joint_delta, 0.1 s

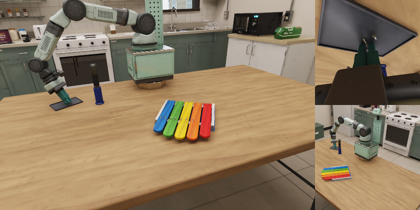R joints 81 71 -4 74 20 61 18, 112 -506 22, 19 43 -88, -91 41 0, 6. Camera 1168 -337 431, -86 28 -43, 32 95 -4

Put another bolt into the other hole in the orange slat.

R499493499505490505487494
